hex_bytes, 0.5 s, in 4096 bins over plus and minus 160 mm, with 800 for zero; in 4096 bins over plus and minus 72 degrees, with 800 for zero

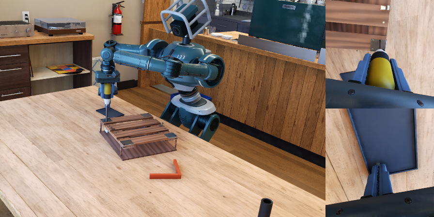R -269 783 1996, -1 100 0, -69 -1 -72, 2. L -225 590 1650, 0 100 1, -94 0 -35, 35. Base. Camera 803, 3 36 93, 100 -8 0

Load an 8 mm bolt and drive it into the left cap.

9C18B861E7EA98980EFFF800800800800800800FFF800800800
